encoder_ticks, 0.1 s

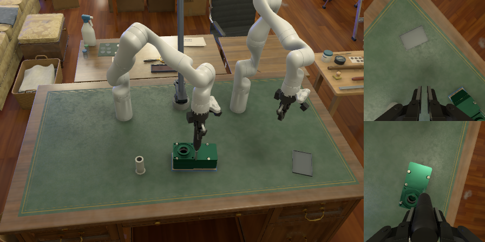R joints 27 35 -25 68 15 80 50, 472 14 269, 0 0 -100, 99 17 0, 36. L joints -5 10 8 98 -2 71 -32, 426 405 291, 0 0 -100, 71 -71 0, 10. Camera 1457 -208 1349, -70 10 -71, 12 99 2
2350,2449,1761,2822,2215,2954,2614,36,1987,2165,2136,3168,2029,2859,1689,10

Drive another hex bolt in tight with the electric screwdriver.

2350,2448,1761,2829,2217,2947,2613,0,1987,2165,2136,3168,2029,2859,1690,10
